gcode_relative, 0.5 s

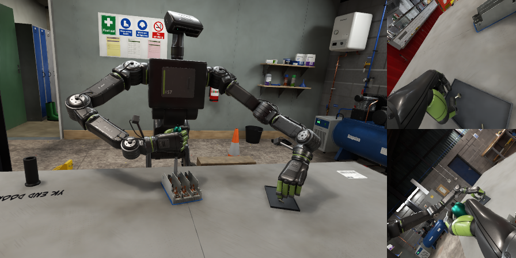R 375 -1 199, -68 73 8, 74 66 14, 0, tips 35 64 103, 20 38 68, 5 37 68, -9 33 63, -22 31 61. L 608 310 24, 1 0 -100, -56 83 -1, 7, tips 17 -32 106, 18 -63 108, 7 -44 74, -10 -41 65, -21 -38 59. Base. Camera 1237 -176 441, -94 22 -25, 21 98 6

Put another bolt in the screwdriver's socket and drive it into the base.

T1 M100 (index) -0.3 -0.1 0.9
T1 M100 (middle) 1.6 0.0 0.0
T1 M100 (ring) 0.0 0.2 -0.2
T1 M100 (little) 0.0 -0.1 -1.1
T2 G91 G1 X-0.4 Y0.2 Z1.9 A0.0 B0.0 C0.0 S6.9
T2 M100 (ring) 0.0 1.0 -0.1
